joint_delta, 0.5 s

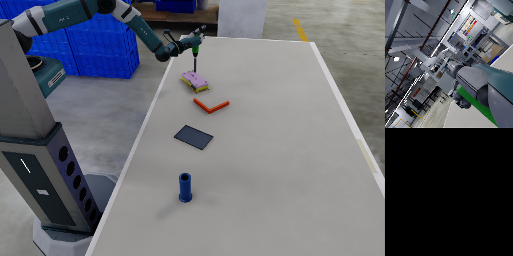R joints 50 71 75 -64 93, 591 -587 1041, 97 -22 14, -23 -97 5, 0, tips 67 95 79, 22 43 77, 5 42 76. Torso joints 710. Base. Camera -728 -731 1551, 74 10 -66, 13 -99 0

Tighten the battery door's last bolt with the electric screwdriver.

R467530500419562500t497501500i500501494m501501493 B500500500
